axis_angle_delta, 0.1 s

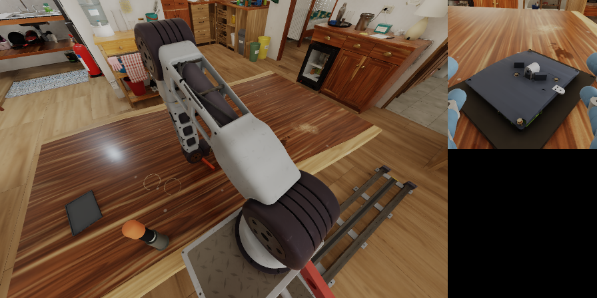R 675 -214 837, -4 -99 -14, -100 3 6, 121, tips 18 -69 147, 18 69 147, -18 69 147, -18 -69 147. Base. Head -34 50. Camera 279 147 1367, 53 -36 -77, -56 -83 0

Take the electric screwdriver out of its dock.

position: -0.2 0.0 3.5; rotation: 0.26 -0.90 -0.36 4.2; gripper: 10.4; thumb: 0.0 1.0 0.0; index: 0.0 -1.0 0.0; middle: 0.0 -1.0 0.0; ring: 0.0 1.0 0.0
head: 0.1 0.0
